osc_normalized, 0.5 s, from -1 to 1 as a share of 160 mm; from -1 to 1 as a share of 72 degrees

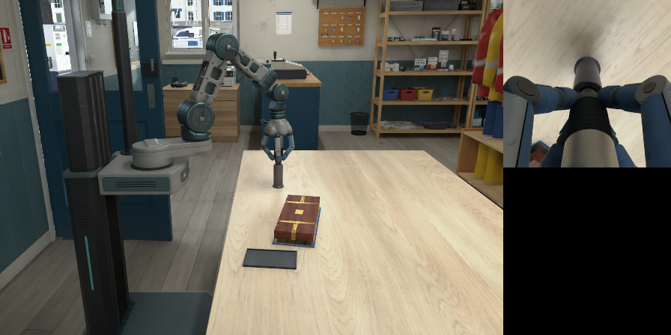R 529 205 891, 4 -4 -100, 99 -12 4, 23, tips 0 -26 155, 28 0 156, 0 16 156, -15 0 156. Base. Camera 430 -1495 1374, -1 95 -30, 100 1 -1

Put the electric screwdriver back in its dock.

[-0.002, -0.003, -0.072, 0.000, 0.000, 0.000, 0.90, 0.000, 0.000, 0.000, 0.000, 0.000, 0.000, 0.006, 0.000, 0.000, 0.000, 0.000, 0.000, 0.000, 0.000, 0.000]
